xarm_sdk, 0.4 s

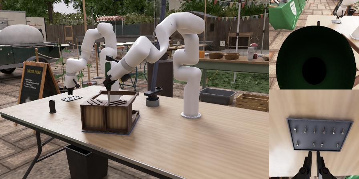R 197 -691 55, 0 -19 -98, 100 -3 0, 12. L 545 91 287, 4 -77 -63, -100 -4 0, 29. Camera 1466 958 544, -77 -59 -23, -60 80 -3
right.set_servo_cartesian([196.7, -691.2, 55.1, 179.9, 11.2, 88.3])
right.set_gripper_position(113)
left.set_servo_cartesian([544.8, 91.2, 286.7, -179.6, -50.7, -87.9])
left.set_gripper_position(281)

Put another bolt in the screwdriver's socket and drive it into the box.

right.set_servo_cartesian([197.6, -692.2, 45.9, 180.1, 11.0, 90.7])
left.set_servo_cartesian([544.5, 90.6, 280.4, -179.8, -50.5, -87.7])
left.set_gripper_position(0)
